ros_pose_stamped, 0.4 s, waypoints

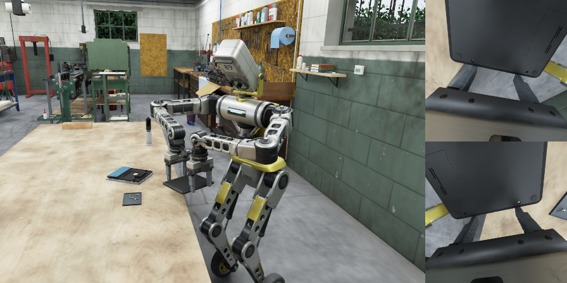R 401 -85 829, -2 -4 -100, 100 0 -2, 80. L 401 83 833, -1 7 -100, -100 0 1, 80. Base. Camera 1228 1035 1395, -66 -70 -28, -74 68 2
right_pose: {position: {x: 0.4012, y: -0.0852, z: 0.8294}, orientation: {x: 0.707, y: 0.707, z: -0.020, w: 0.009}}
right_gripper: {position: 0.0801}
left_pose: {position: {x: 0.4006, y: 0.0830, z: 0.8326}, orientation: {x: -0.707, y: 0.706, z: 0.028, w: 0.020}}
left_gripper: {position: 0.0802}
base: {forward: 0.0000, left: 0.0000, turn_left: 0.000}

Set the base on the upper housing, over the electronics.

right_pose: {position: {x: 0.3932, y: -0.1012, z: 0.8324}, orientation: {x: 0.734, y: 0.679, z: 0.000, w: -0.010}}
right_gripper: {position: 0.0799}
left_pose: {position: {x: 0.4036, y: 0.0390, z: 0.8354}, orientation: {x: -0.681, y: 0.732, z: 0.007, w: 0.001}}
left_gripper: {position: 0.0799}
base: {forward: 0.0300, left: -0.0019, turn_left: -0.139}
